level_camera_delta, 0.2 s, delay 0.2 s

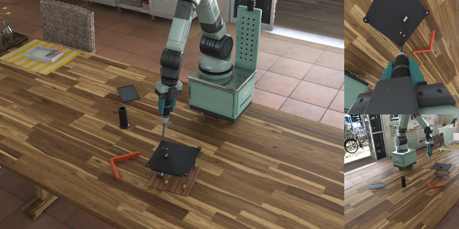R -62 993 1437, -14 99 -5, -87 -15 -46, 37. Camera 1263, -2 58 82, 100 4 0

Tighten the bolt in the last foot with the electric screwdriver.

R480501491505500484490
